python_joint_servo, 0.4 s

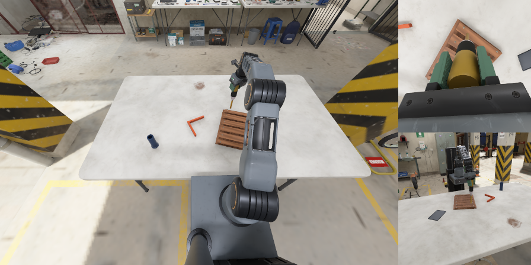R joints 9 50 57 8 59 140, 694 -79 243, 23 8 -97, 47 -88 4, 37. Torso joints 518. Base. Camera 11 164 773, 55 -2 -83, -3 -100 0
arm.servo_j([0.162, 0.881, 0.999, 0.143, 1.036, 2.436])
arm.gripper.move(0.037)
torso.move(0.518)
base.move(0.000, 0.000, 0.000)

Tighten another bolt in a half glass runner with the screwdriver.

arm.servo_j([0.159, 0.927, 0.966, 0.174, 1.038, 2.429])
arm.gripper.move(0.028)
